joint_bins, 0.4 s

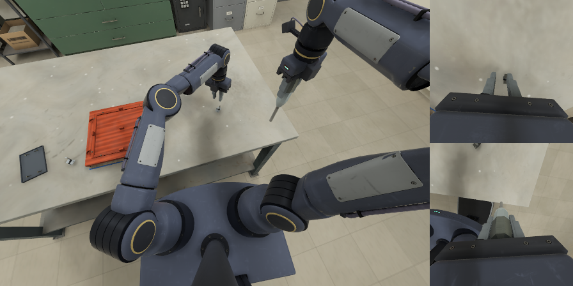R joints -47 0 -45 97 -20 84 -17, 373 -292 307, 0 1 -100, 37 -93 -1, 34. L joints -22 85 36 29 -54 85 5, 605 -116 61, 0 1 -100, -61 -80 -1, 24. Torso joints 454. Base. Camera 36 -12 687, 45 -7 -89, -16 -99 0

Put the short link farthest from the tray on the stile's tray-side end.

128 128 128 128 128 128 128 2 131 118 127 160 129 118 148 32 128 128 128 128
